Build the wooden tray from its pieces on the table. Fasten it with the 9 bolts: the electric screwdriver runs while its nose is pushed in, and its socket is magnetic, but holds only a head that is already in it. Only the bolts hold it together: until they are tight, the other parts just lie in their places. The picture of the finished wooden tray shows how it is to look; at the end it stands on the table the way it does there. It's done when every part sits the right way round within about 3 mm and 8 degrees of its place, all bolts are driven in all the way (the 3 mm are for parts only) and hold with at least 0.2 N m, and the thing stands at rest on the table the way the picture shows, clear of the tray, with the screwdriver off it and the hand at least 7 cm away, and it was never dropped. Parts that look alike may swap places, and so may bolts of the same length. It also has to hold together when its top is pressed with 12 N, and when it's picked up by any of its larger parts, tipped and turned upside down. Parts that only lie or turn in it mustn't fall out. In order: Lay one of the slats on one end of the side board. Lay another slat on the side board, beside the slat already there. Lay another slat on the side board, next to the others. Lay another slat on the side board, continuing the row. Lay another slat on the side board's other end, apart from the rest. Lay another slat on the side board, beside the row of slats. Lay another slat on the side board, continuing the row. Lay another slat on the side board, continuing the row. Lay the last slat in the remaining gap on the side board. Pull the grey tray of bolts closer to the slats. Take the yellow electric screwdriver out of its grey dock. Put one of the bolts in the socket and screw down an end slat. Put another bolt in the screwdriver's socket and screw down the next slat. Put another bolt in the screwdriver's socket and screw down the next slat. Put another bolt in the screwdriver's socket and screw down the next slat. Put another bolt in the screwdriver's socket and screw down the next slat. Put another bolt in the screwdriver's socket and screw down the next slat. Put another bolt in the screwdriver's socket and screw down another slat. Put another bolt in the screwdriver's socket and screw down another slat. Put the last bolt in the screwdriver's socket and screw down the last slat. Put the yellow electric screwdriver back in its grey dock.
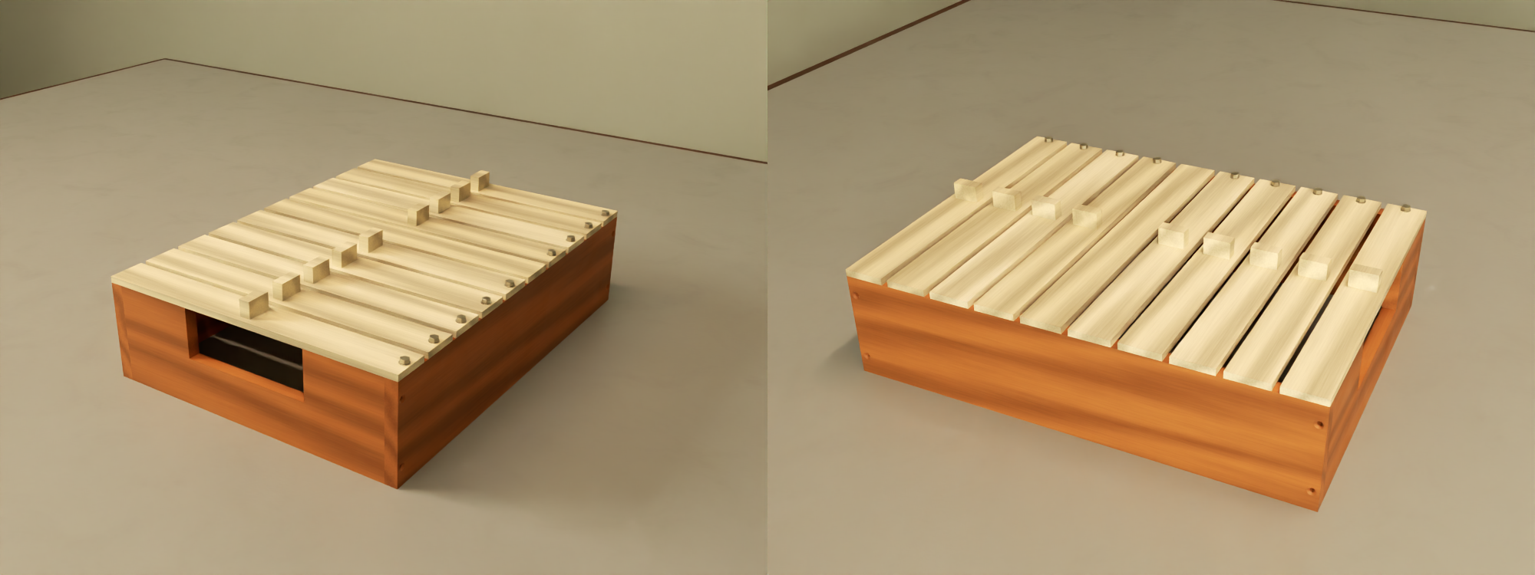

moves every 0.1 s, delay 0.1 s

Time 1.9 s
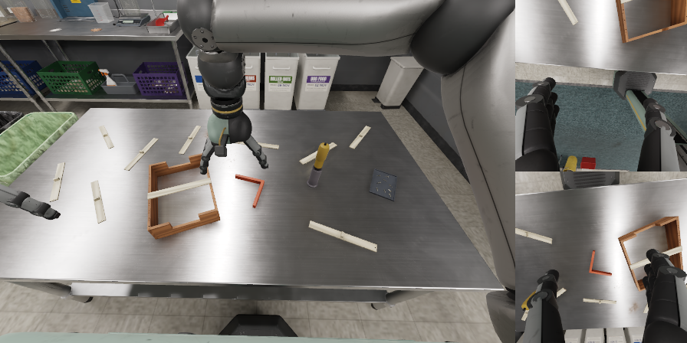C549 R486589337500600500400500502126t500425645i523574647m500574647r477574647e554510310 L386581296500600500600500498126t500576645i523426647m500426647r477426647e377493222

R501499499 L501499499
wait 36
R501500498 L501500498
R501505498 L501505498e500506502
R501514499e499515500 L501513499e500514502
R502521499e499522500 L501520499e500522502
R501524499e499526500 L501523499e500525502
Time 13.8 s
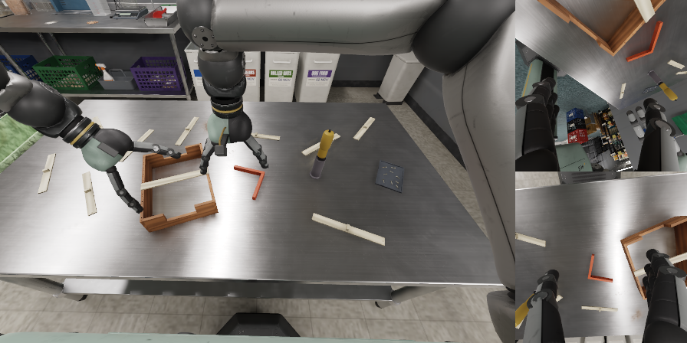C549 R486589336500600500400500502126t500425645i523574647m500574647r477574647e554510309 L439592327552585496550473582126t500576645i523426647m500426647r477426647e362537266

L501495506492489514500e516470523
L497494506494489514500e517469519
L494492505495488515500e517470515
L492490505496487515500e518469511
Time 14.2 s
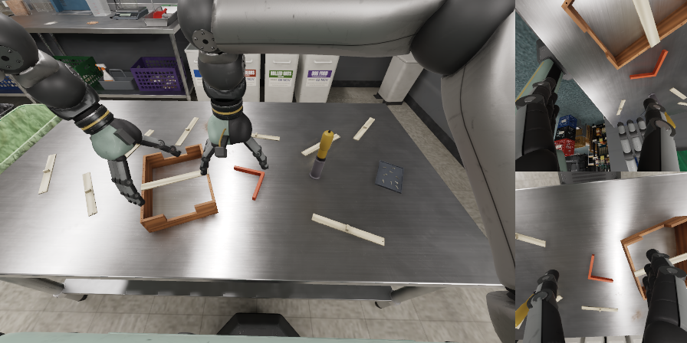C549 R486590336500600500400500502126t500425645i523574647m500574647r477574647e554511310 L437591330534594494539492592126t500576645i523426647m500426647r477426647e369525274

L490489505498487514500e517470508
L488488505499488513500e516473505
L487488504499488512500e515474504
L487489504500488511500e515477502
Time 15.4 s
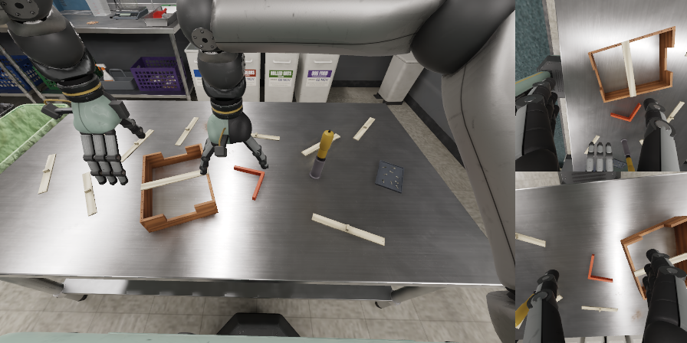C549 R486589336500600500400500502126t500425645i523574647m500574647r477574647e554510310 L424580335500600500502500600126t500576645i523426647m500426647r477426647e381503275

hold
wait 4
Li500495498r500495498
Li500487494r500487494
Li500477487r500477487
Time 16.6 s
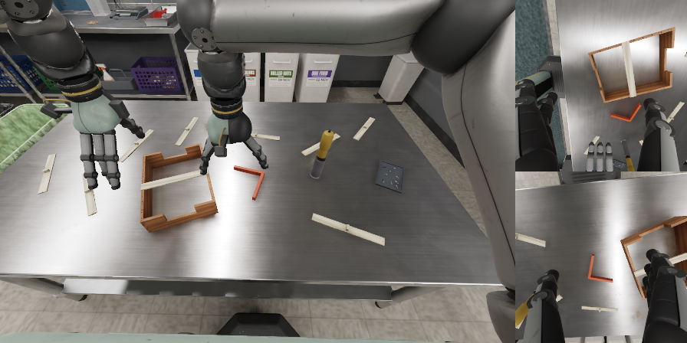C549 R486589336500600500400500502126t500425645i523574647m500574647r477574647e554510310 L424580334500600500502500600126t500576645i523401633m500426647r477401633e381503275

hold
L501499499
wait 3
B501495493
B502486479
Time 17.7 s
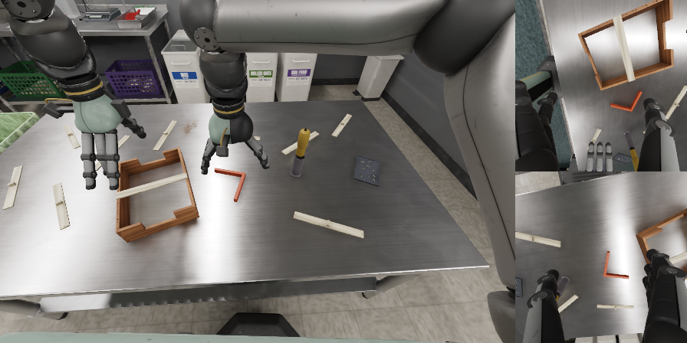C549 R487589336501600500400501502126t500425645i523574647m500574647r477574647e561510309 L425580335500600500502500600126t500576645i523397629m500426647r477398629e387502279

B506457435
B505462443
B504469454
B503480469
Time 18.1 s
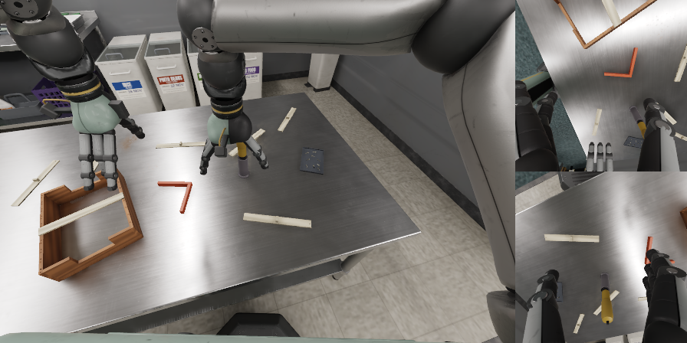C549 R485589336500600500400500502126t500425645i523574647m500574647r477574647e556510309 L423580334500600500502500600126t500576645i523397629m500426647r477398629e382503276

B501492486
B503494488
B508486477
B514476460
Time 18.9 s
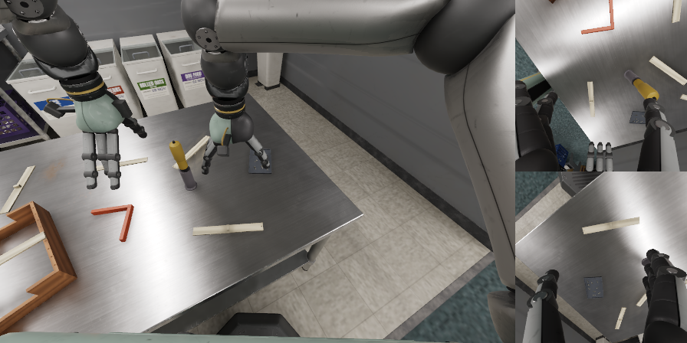C549 R486590336500600500400500502126t500425645i523574647m500574647r477574647e559510309 L425580335500600500502500600126t500576645i523397629m500426647r477398629e385502278

B517467445
B513475457
B509485472
B504494487
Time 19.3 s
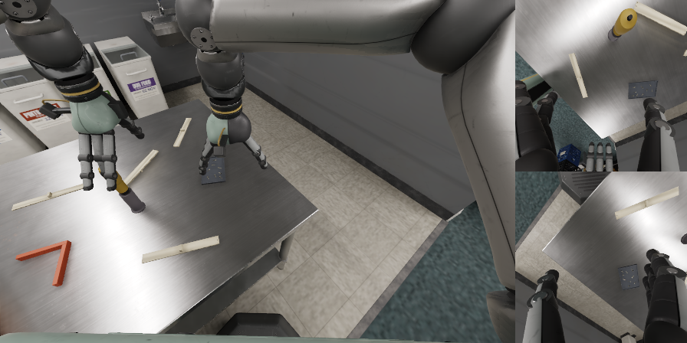C549 R485589336500600500400500502126t500425645i523574647m500574647r477574647e554510309 L423580334500600500502500600126t500576645i523397629m500426647r477398629e381503275

B506495487
B514488474
B523480457
B529474444
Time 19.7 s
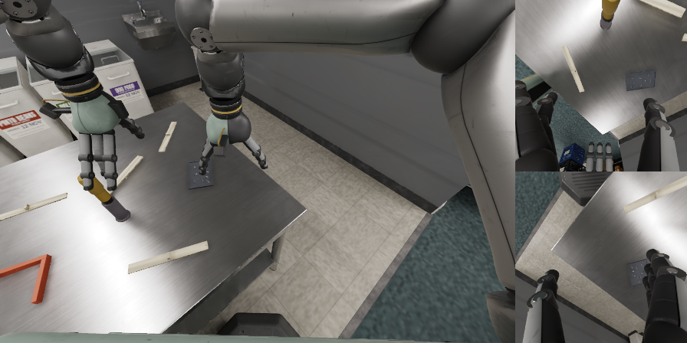C548 R486589337501600501400501501126t500425645i523574647m500574647r477574647e560511312 L424580335501600501502499600126t500576645i523397629m500426647r477398629e387503281

B533469435
B533468434
B530471439
B526476447
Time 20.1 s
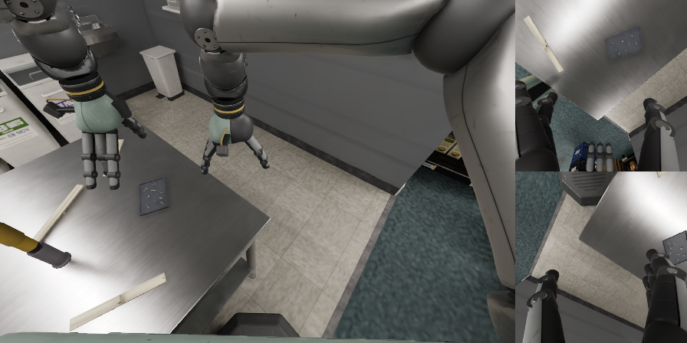C549 R486590336500600499400500502126t500425645i523574647m500574647r477574647e557510308 L424580334500600499502501600126t500576645i523397629m500426647r477398629e383502277

B519482461
B512490477
hold
hold
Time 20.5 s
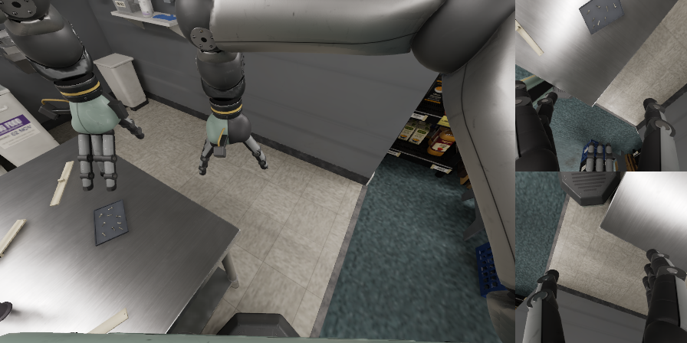C549 R485589336500600500400500502126t500425645i523574647m500574647r477574647e552510309 L423580334499600500502500600126t500576645i523397629m500426647r477398629e380503273

hold
hold
hold
hold
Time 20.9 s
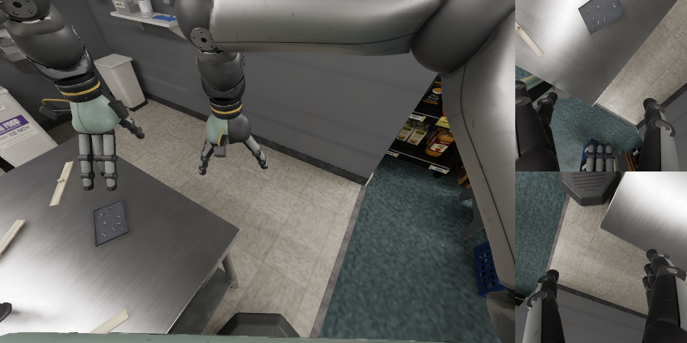C549 R486589336500600500400500502126t500425645i523574647m500574647r477574647e554510310 L424580335500600500502500600126t500576645i523397629m500426647r477398629e382503275

hold
hold
hold
hold
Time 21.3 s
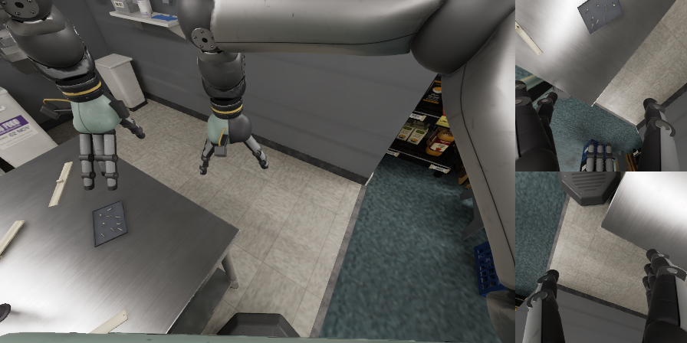C549 R485589336500600500400500502126t500425645i523574647m500574647r477574647e554510310 L424580334500600500502500600126t500576645i523397629m500426647r477398629e381503275

hold
hold
hold
hold
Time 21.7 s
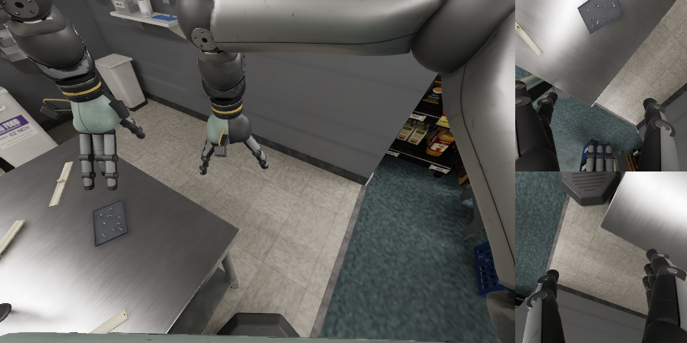C549 R486589336500600500400500502126t500425645i523574647m500574647r477574647e554510310 L424580335500600500502500600126t500576645i523397629m500426647r477398629e381503275

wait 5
Lt500499500m500502500
L497501500501501501500t500497501m500505502
L492504502501502501500t500490504i500502502m500516505r500502502e501498498
L483509505502503502500t500478506i500505504m500534506r500505504e501494495
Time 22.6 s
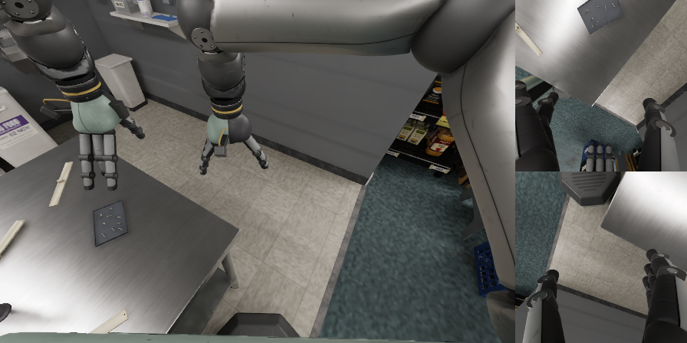C549 R485589336500600500400500502126t500425645i523574647m500574647r477574647e554510310 L423580335499600501503499600126t500574645i523397629m500429648r477398629e381502274

L473513509504505504500t500472506i500506505m500543503r500506505
L464517511505507506500t500469503i500506505m500546497r500506505e492505495
L459520512505507506500t500474499i500506505m500534493r500506505
L457520513506508506500t500509495i500494495m500487495r500494495
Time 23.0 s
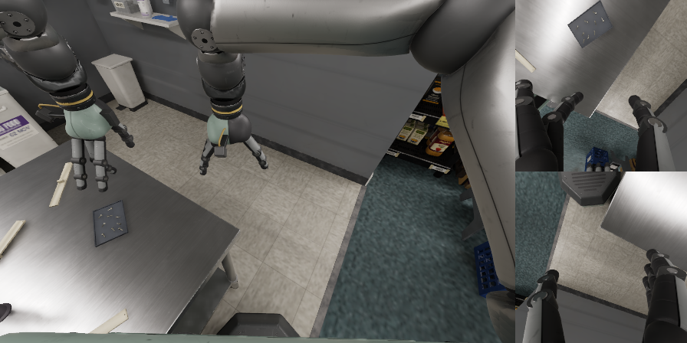C549 R485589336500600500400500502126t500425645i523574647m500574647r477574647e554511310 L410587339493600506511495599050t500545652i523404635m500477651r477404635e378504271

L457521513506508507500t500514494i500493494m500481497
L458520513505508507500t500523494r500493494
L459520513505508507500t500511496m500496499
L459519513505507508500t500502498m500503500
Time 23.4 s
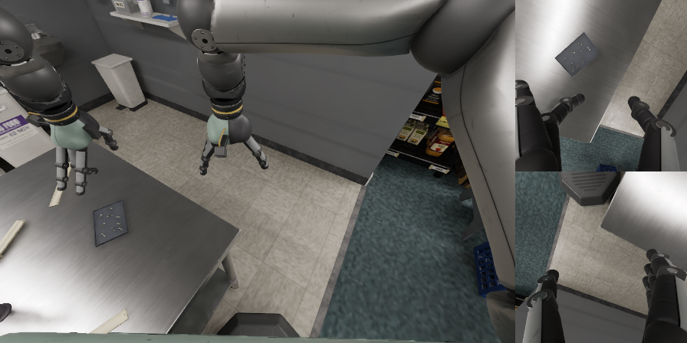C549 R486589336500600500400500502126t500425645i523574647m500574647r477574647e554511310 L391597346486598515524489597074t500557646i523398630m500465647r477398630e372512269

L459519514505507508500t500495499m500506500e487525498
L459519514505508508500t500491500m500509500e486531498
L459519514505507508500t500489500m500511500e485534498
L459518513505507508500t500488500m500512500e487534497
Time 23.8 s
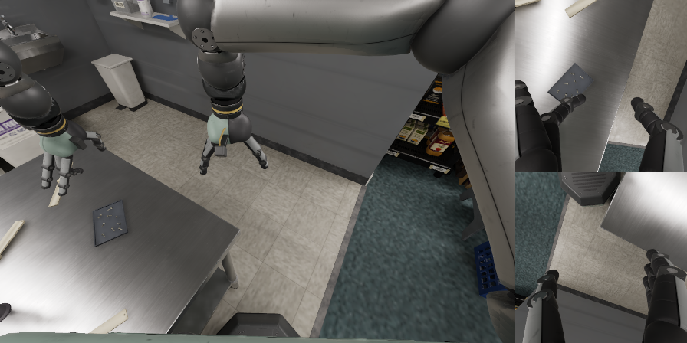C549 R486589336500600500400500502126t500425645i523574647m500574647r477574647e554510310 L372605353477595523536486592064t500553645i523398629m500472647r477398629e366523268

L459518512504507508500t500488500m500512500e489532496
L458519512504507508500t500488500m500507500e490531496
L458519513504507509500t500489500m500505500e492528496
L457520513504507509500t500489500m500504500e495526497
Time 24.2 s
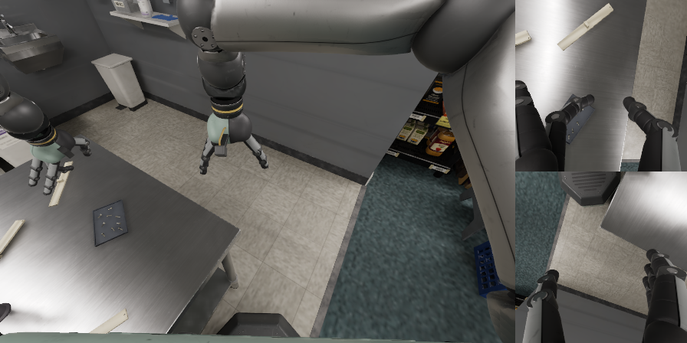C549 R486590336500600500400500502126t500425645i523574647m500574647r477574647e554511310 L354614359470590530547486587039t500540645i523398629m500484647r477398629e362537266

L457520514504507509500t500488500e496524498
L457519514504507509500t500488500
L456520513504507509500t500487500
L457519514504507509500t500487500
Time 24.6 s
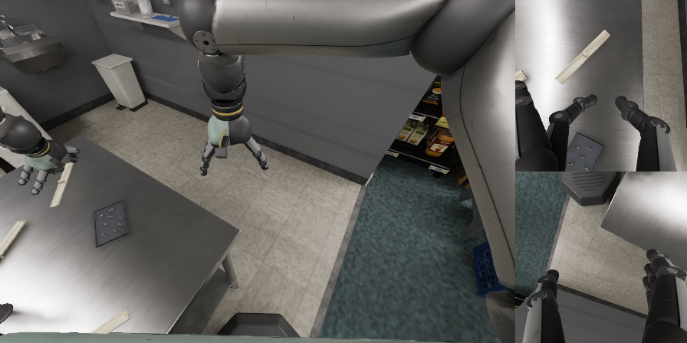C549 R486591336500600500400500502126t500425645i523574647m500574647r477574647e555511310 L334625365462584538557490581023t500527645i523398629m500487647r477398629e361545265

L457518515504507509500t500494499m500504499
L459518516504506509500t500489495i500502502m500519491r500502502
L459519516504506510500t500479490i500505504m500532481r500505504
L463518515503506509500t500478489i500508506m500531480r500508506
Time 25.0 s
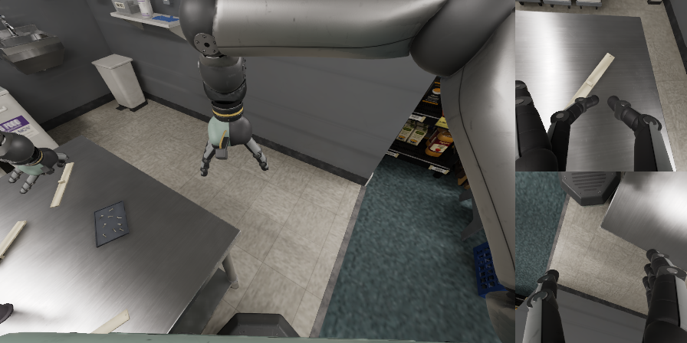C549 R486591336500600500400500502126t500425645i523574647m500574647r477574647e555511310 L315633372455577545566495575000t500516643i523398630m500498642r477398630e363550271

L470515513503505508500t500485493i500507505m500518489r500507505
L479510509502504506500t500488495i500506505m500514492r500506505
L488505504502502504500t500490496i500507504m500511494r500507504
L496501502t500492496i500507504m500509495r500507504
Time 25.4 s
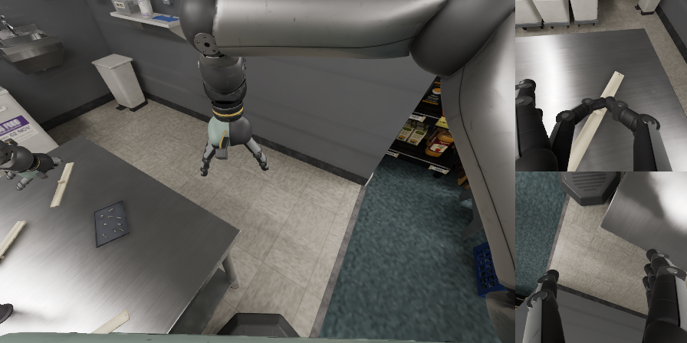C549 R486591336500600500400500502126t500425645i523574647m500574647r477574647e555511310 L302639376451571550571500571000t500513642i523406637m500501641r477406637e367555277

Lt500501503i500493494m500487506r500493494
Li500486490r500486490
L502498499500501500500t500501502
Lr500494495
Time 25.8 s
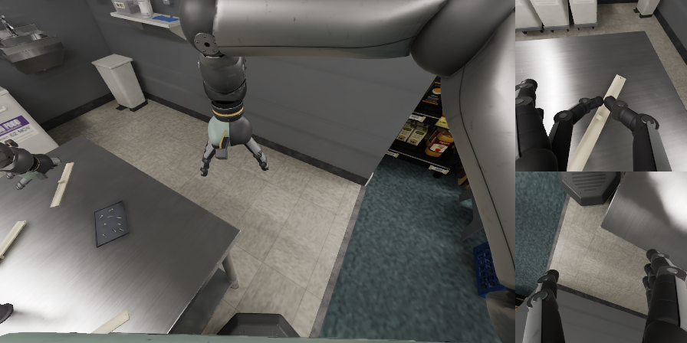C549 R486591336500600500400500502126t500425645i523574647m500574647r477574647e555511310 L301640377450570550571500570005t500514645i523401632m500491646r477401632e367555278

hold
hold
Lm500499500r500497497
hold
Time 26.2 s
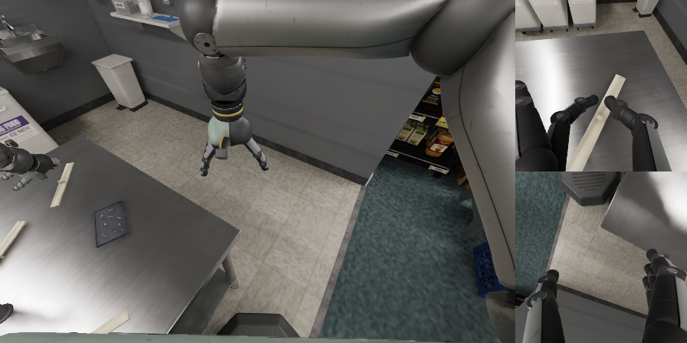C549 R486591336500600500400500502126t500425645i523574647m500574647r477574647e555511310 L301640377450571551571500570009t500514645i523397629m500488647r477400631e367555278

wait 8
L501500499m500501500r500498498
L500507499t500499500
L500515500t500498500m500502500
L500523501t500497499m500505498r500498498
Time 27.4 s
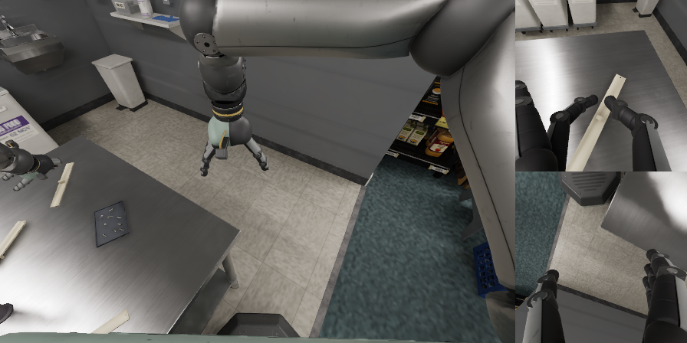C549 R486591336500600500400500502126t500425645i523574647m500574647r477574647e555511310 L301643377450571551571500570008t500514645i523397629m500488647r477400632e368558280

L500527501t500491497i500503502m500514494r500500499
L502523499t500486494i500506505m500521490r500503503
L504514496i500506505m500517492r500505504
L508505491t500503502i500497497m500494503r500496497
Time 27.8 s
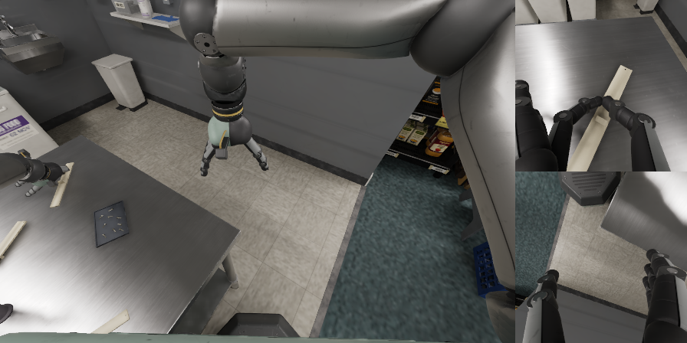C549 R486591336500600500400500502126t500425645i523574647m500574647r477574647e555511310 L301653377450571551571500570000t500509643i523401633m500496644r477403634e372564283

L512500487
L516498482t500503501r500494495
L520498478m500497501r500496496
L524499475t500501500
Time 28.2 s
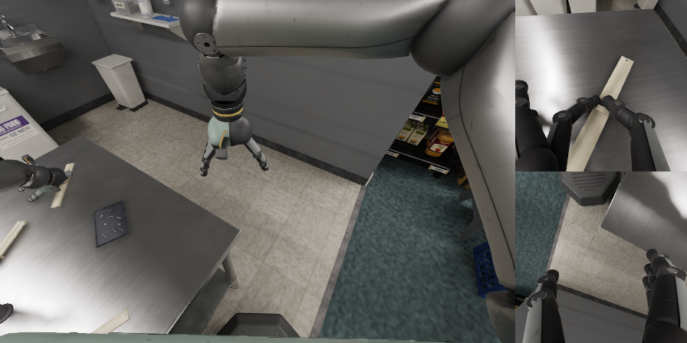C549 R486591336500600500400500502126t500425645i523574647m500574647r477574647e555511310 L306654372450570551571500570003t500512645i523398629m500491647r477399631e365560274

L526498473
L526498473r500496497
L526498474r500496496
L526499474r500497497
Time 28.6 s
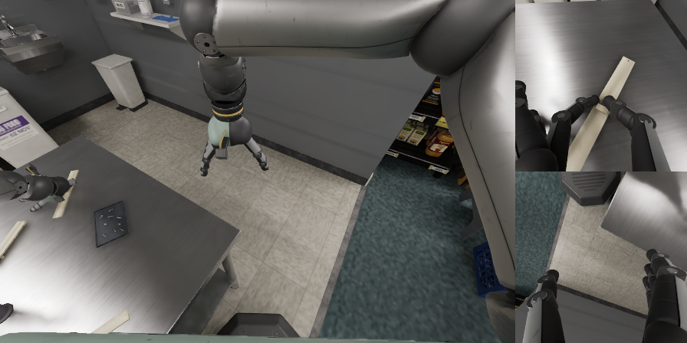C549 R486591336500600500400500502126t500425645i523574647m500574647r477574647e555511310 L317654361450570551571500570005t500512645i523398629m500490647r477399631e360556261

L526500473r500499499
L526500473
L524499475
L521499478
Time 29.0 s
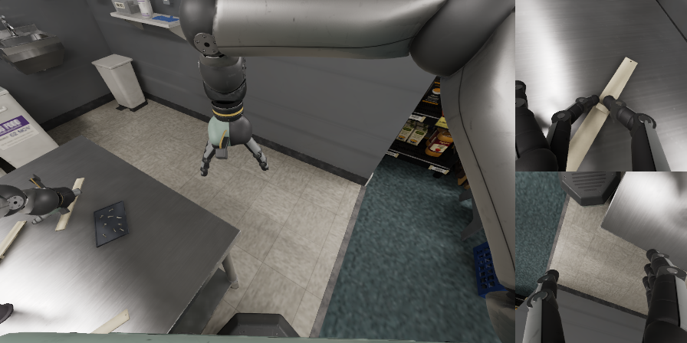C549 R486591336500600500400500502126t500425645i523574647m500574647r477574647e554511310 L328654350450570551571500570005t500512645i523398629m500490647r477397629e357555250

L517498482
L510494489
L504491495
L501489499
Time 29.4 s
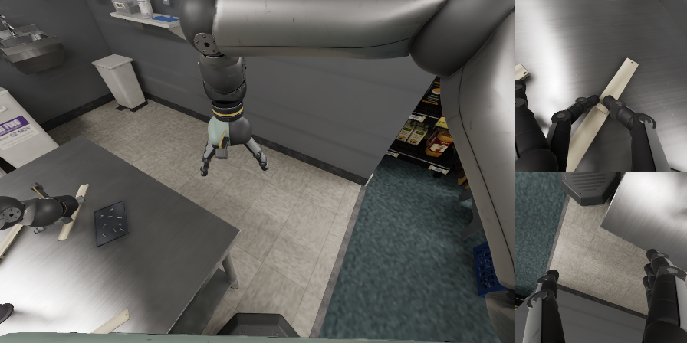C549 R486591336500600500400500502126t500425645i523574647m500574647r477574647e554511310 L333653344450570551571500570005t500512645i523398629m500490647r477397629e356555245

L500490501
L499493501500498498500
L500495500500496495500t500502500m500498500
L501495499500493491500
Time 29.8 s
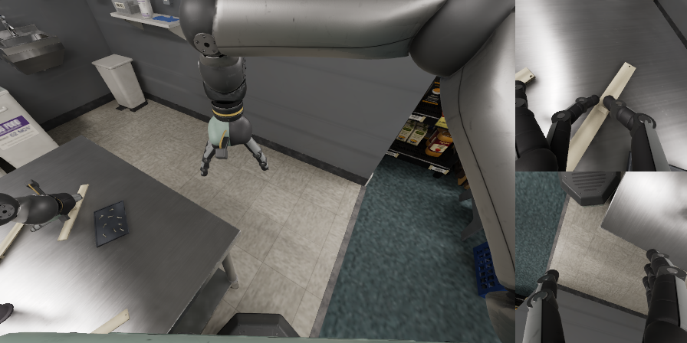C549 R486591336500600500400500502126t500425645i523574647m500574647r477574647e554511310 L333650344451572550570498571005t500512645i523398629m500490647r477397629e356555244

L502494498499489487500
L502492498499485483500t500504500m500496500
L502491498498483481500t500502500m500498500
L502491498497482481500t500505500m500495500
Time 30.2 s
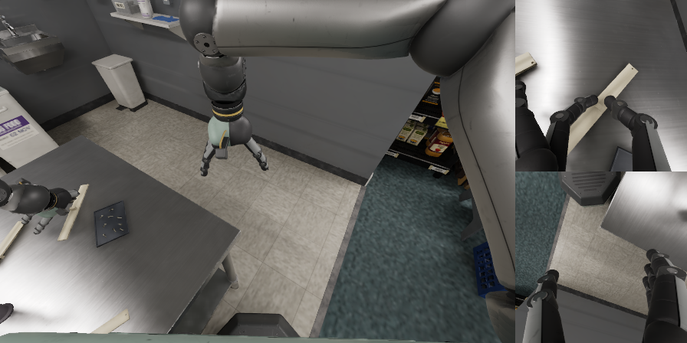C549 R486591336500600500400500502126t500425645i523574647m500574647r477574647e554511310 L334648343459581541554486583011t500515645i523398629m500487647r477397629e356553247

L503491498496480481500t500502500m500499500
L503491498495480482500t500504500m500496500
L502491498495480484500t500503500m500497500
L502492498494480485500e507493528
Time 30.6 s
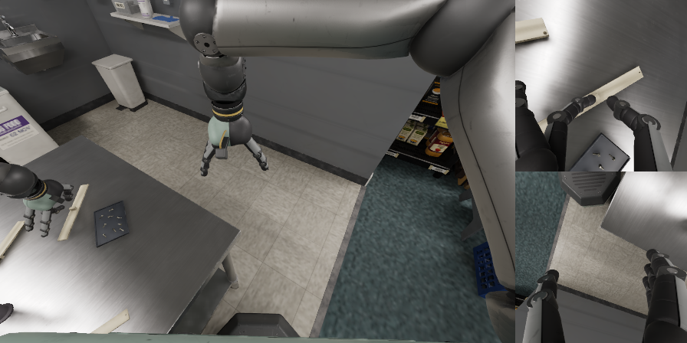C549 R486591336500600500400500502126t500425645i523574647m500574647r477574647e554511310 L335645343474593527523479595018t500518645i523398629m500483647r477397629e358552255

L502492498493479485500
L501492498493478486500
L501493498492479487500
L502493499492481489500
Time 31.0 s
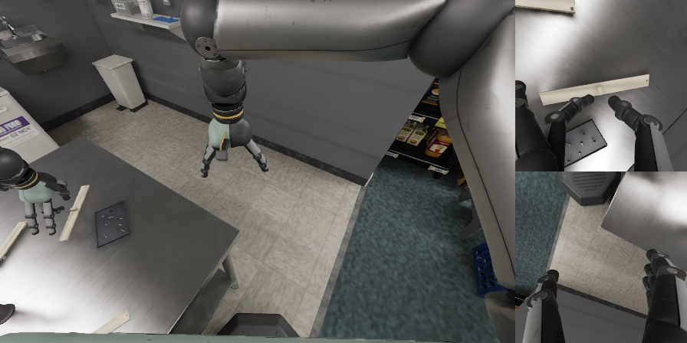C549 R486592336500600500400500502126t500425645i523574647m500574647r477574647e555512310 L335644342489599511488488599021t500520645i523398629m500481647r477397629e361551267

L503493499493484492500
L502495499495489495500
L502496499497495497500
L501498498499498499500
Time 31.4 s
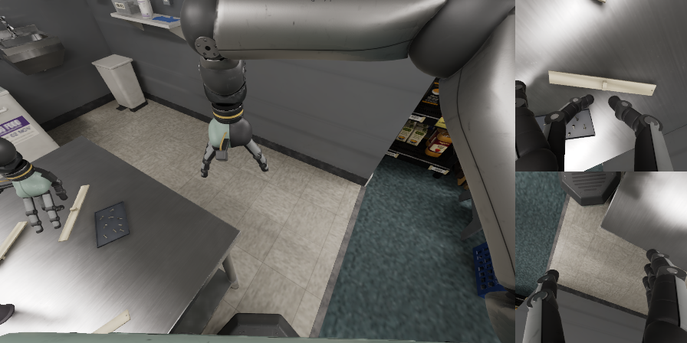C549 R486592336500600500400500502126t500425645i523574647m500574647r477574647e555512310 L336642341499600501467499594021t500520645i523398629m500481647r477397629e366551276

hold
hold
L501498499
hold
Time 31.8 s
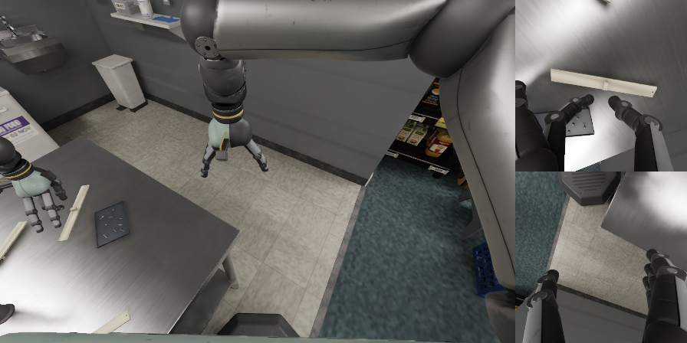C549 R486592336500600500400500502126t500425645i523574647m500574647r477574647e555512310 L336642341500600501466499594021t500520645i523398629m500481647r477397629e366551276

hold
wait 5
L501499499
L501504500500502500500
L500511501500504500500
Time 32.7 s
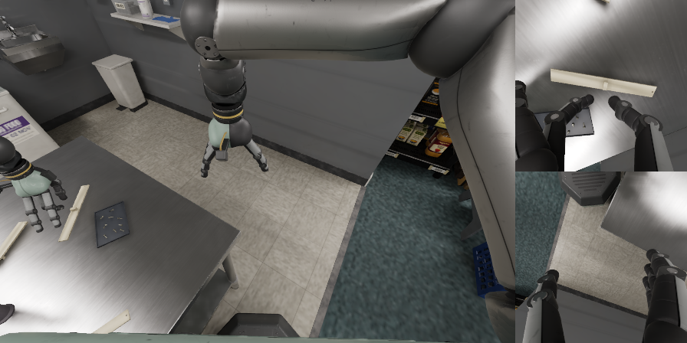C549 R486592336500600500400500502126t500425645i523574647m500574647r477574647e555512310 L336642341500600501467499594021t500520645i523398629m500481647r477397629e366551277

L499519502500505500500
L499524503500507500500
L499521501500506500500
L500515500
